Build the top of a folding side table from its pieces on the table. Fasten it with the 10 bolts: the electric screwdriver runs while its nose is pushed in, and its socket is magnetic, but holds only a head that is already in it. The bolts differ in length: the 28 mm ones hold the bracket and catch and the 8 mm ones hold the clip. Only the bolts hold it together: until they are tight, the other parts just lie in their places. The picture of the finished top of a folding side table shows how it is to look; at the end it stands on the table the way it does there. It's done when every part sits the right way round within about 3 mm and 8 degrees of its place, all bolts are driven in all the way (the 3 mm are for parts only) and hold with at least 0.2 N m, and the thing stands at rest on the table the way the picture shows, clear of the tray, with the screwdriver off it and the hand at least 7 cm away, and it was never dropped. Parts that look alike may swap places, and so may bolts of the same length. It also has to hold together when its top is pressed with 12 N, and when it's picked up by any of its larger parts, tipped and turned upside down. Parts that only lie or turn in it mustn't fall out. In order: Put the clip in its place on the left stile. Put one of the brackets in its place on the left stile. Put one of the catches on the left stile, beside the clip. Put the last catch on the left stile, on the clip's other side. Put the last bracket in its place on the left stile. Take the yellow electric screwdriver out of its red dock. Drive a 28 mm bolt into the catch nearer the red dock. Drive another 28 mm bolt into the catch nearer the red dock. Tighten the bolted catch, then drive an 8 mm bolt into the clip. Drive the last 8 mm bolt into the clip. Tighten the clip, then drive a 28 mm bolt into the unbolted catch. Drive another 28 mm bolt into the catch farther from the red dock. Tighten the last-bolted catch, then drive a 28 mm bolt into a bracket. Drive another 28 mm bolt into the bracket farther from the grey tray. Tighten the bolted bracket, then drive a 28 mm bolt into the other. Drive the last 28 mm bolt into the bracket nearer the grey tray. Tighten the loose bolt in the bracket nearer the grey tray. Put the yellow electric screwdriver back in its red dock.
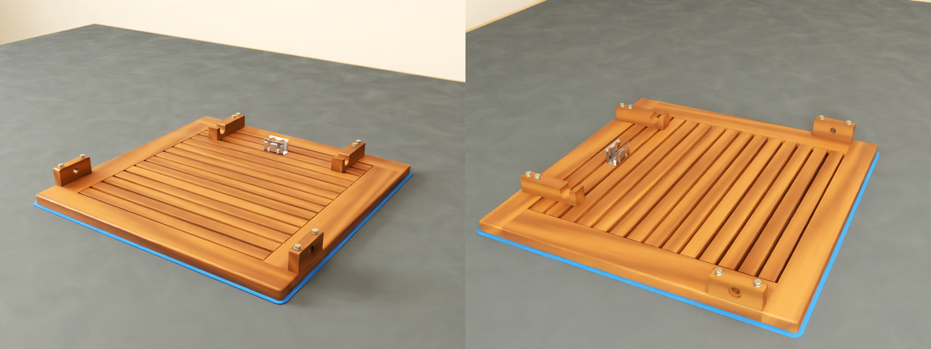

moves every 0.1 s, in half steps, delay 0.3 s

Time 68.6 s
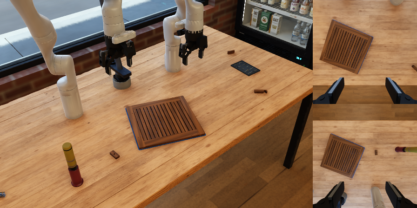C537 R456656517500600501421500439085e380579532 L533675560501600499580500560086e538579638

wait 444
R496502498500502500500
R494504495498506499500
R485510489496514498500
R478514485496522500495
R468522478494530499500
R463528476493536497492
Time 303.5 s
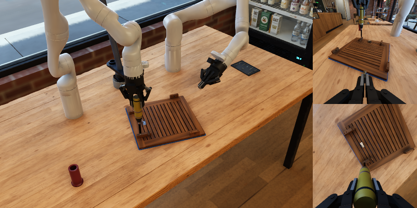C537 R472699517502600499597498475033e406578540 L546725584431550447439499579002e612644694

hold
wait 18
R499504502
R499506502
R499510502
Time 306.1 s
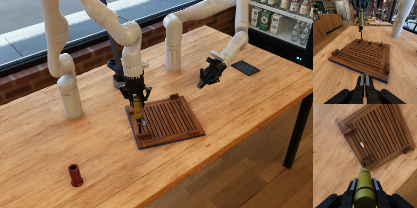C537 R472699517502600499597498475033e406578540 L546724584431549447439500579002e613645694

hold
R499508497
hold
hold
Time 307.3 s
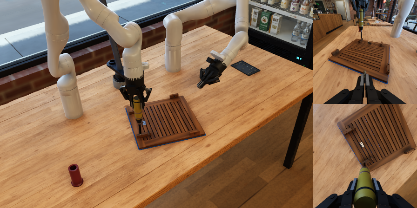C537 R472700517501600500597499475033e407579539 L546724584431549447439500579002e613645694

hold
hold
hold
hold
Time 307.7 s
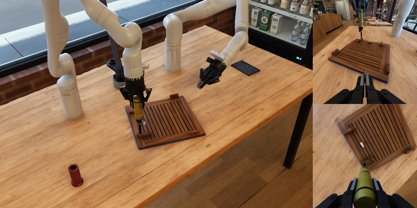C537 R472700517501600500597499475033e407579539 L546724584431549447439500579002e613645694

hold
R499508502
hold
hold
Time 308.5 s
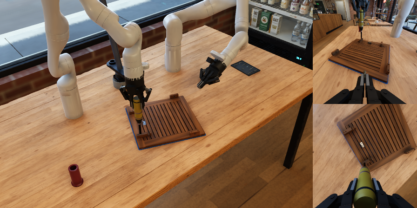C537 R472700517501600499597498475033e407578539 L546724584431549447439500579002e613645694

hold
hold
hold
R500506500
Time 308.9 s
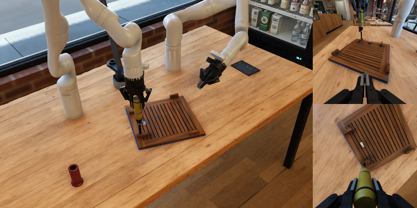C537 R472701517502600500597498475033e407578539 L546724584431549447439500579002e613645694

R500502500
R500500500
R500500500
R500500500
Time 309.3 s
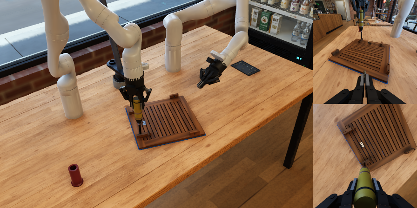C537 R472701517502600500597498475033e407578539 L546724584431549447439500579002e613645694

hold
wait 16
R500496500
R500488500
R502474501
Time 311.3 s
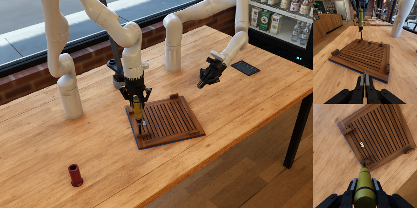C537 R472700517502600500597498475033e407578539 L546724584431549447439500579002e613645694

R504458500
R504450502
R504446506
R516448517504500497500
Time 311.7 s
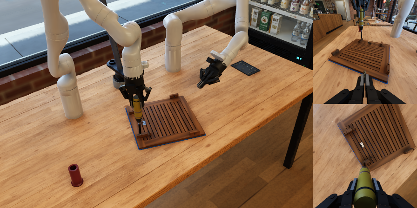C537 R472698517502600500597498475033e406578540 L546724584431549447439500579002e613645694

R534456532505500494500
R549470546506500492500
R562480561509500491500
R568486566510500489500e519506489
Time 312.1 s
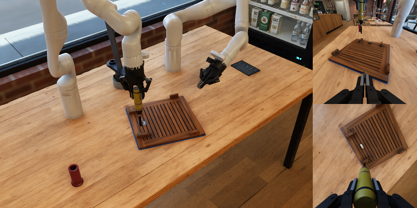C537 R474688519503600500597497475033e403576544 L546724584431549447439500579002e613645694

R570488567510500487500
R571486565511500485500
R570490567511498485500
R572492567511500485500
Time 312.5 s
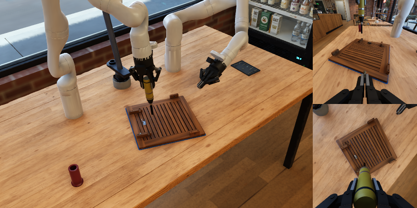C537 R484683528508600505596494474033e406577544 L546724584431550447439500579002e613645694

R574492568511500485500
R574492568511500485500
R571488565510500485500
R569486564511500485500
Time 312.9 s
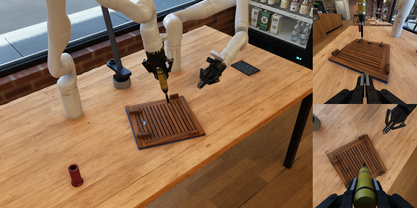C537 R498681542517598513596486474033e411578542 L546724584431550447439500579002e613645694

R568488566510500487500
R562494561510500489500
R552500554507500490500e529512494
R539508534506500492500
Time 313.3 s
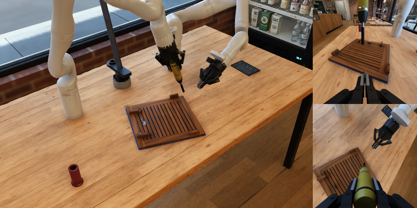C537 R515679558528594521594478472033e417581542 L546724584431550447439500579002e613645694

R525514521
R514514509502500496500
R505510503
R500506500
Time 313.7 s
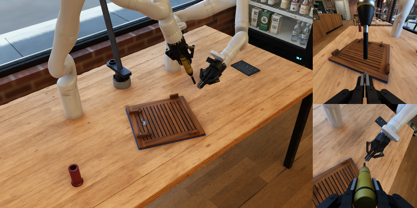C537 R526680569533591526592474471033e424583541 L546724584431550447439500579002e613645694

L500498500
hold
hold
hold
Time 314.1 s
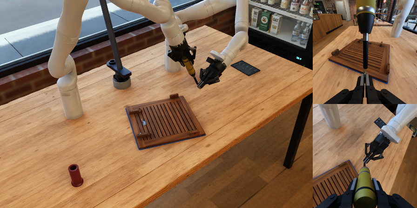C537 R528682570535590527592473471033e426584541 L546724584431550447439500579002e613645694

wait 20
R502498501
R502502501
R504504502
R502508501500502500500
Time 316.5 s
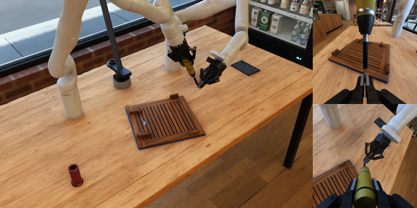C537 R528683570535590526592473471033e426584541 L546724584431549447439500579002e613645694

R503506504504508502500
R501504503506518505500
R500500500510526507500 L500500500
R500500500511530510500
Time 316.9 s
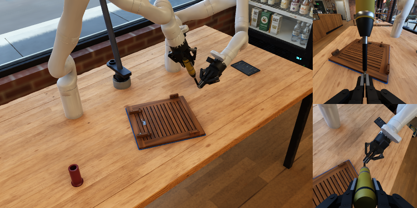C537 R529684570535590526592473471033e427585541 L546724584431550447439500579002e613645694

R500500500513532510500
R500500500513534510500
R498498499511534510500
R498498499511532510500
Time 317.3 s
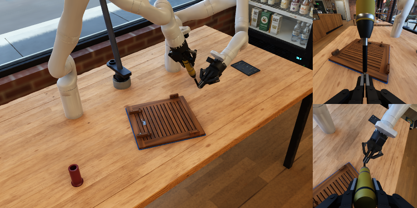C537 R529684570535590526587480454033e427584542 L546724584431550447439500579002e613645694

R500498500513532510500
R501498498513532510500
R500498500513532510500
R499498502511532510500
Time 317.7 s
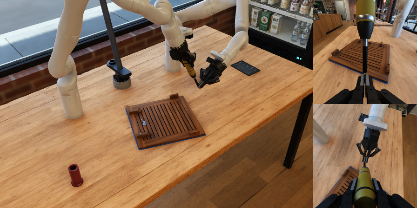C537 R529685570535590526574491433033e427584545 L546724584431549447439500579002e613645694

R500498500513532510500
R500496500513532510500
R500498500513532510500
R500496500511532510500
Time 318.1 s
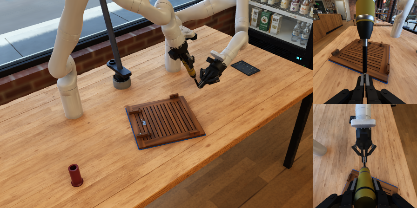C537 R529685570534590526556502417033e428583548 L546724584431550447439500579002e613645694

R500496500509526509500
R498498499507518503500
hold
R499498502502502501500
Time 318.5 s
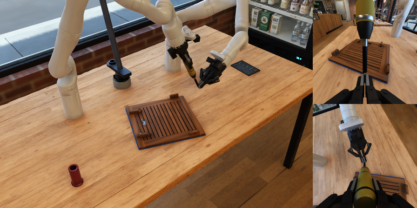C537 R528685570533591526535514407033e428583550 L546724584431549447439500579002e613645694

R502498501
hold
hold
hold
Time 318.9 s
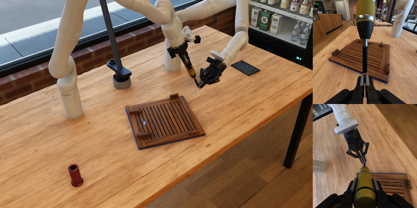C537 R528685570534590526527517405033e428583551 L546724584431549447439500579002e613645694

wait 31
L500500500500500500514
L500500500500500500507
hold
hold
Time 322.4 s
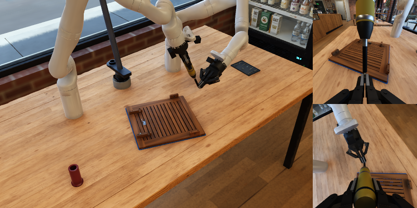C537 R528685570534591526527517405033e428583551 L546724584431550447439500579002e613645694

hold
hold
L502498501
R499496497 L508496506
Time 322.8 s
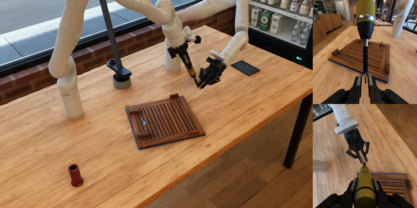C537 R528685570533590526527518405033e428583551 L546724584431550447439500579013e613645694

R494494493 L517490515
R486490487497502501500 L527484522502498501500
R469490476496502505500 L534482527506496501500
R455492465495500506500 L536486531512494503500
R443494447494500508500e466488493 L535492534519490507500
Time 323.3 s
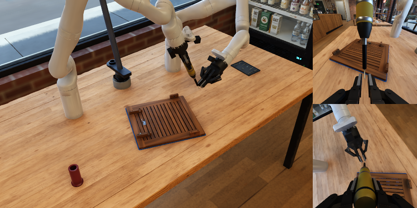C537 R528684569533591526527517405033e428583551 L548723586431550447439500579013e612644696

R434496438492500512500 L533498533525486508500
R429496435490500513500 L531504532530482507500
R427498434490500513500 L530508530531480508500
R427502430490500513500 L529508532531480508500
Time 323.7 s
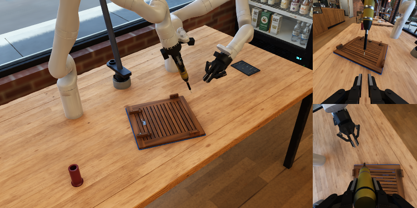C537 R518683561529593522525515404033e422580551 L555720593433553448434490575013e608637701

R425502429490500513500 L530508530531480508500
R424500431490500513500 L529508532530480507503
R426500432490500513500 L530508530530478507503
R426502432490500513500 L532508531531476506503
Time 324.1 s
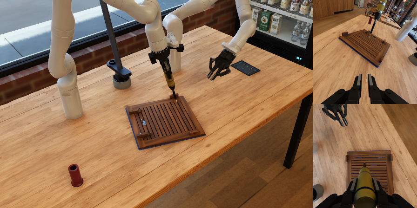C537 R503683547520597515524510403033e415578551 L562722600437560451426470560013e602626700

R427504434490500513500 L531508532531476506495
R427506434490500513500 L531508532529476505500
R431508436490500513500 L532508531528476507500
R438514439492500512500 L530508530528476507500
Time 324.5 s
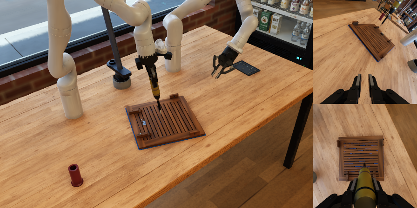C537 R487684533511599507524504403033e409576552 L568723606441567455419455539012e597617698

R448522451493500510500 L529508532527474504500
R464526465495500506500 L529508532527474504500
R476526480 L529510532527474504500
R489520490 L530510530527472504500
